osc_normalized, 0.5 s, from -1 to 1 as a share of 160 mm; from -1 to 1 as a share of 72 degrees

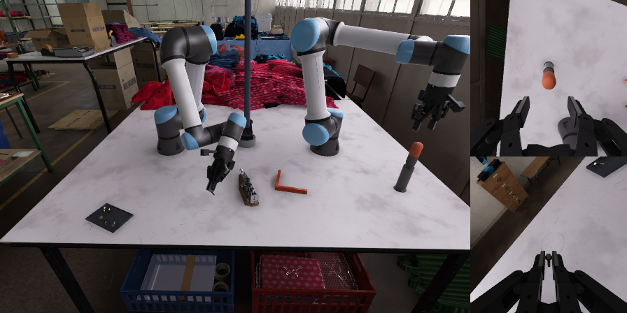R 510 -137 100, 67 -34 -66, -68 -62 -38, 11. L 394 647 295, 0 0 -100, 26 -97 0, 60. Camera 1267 -17 686, -85 -3 -52, -3 100 -1

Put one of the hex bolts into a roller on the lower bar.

[-0.145, 0.690, -0.003, -0.319, -0.058, 0.097, 0.78, 0.000, 0.000, 0.000, 0.000, 0.000, 0.000, -0.41]
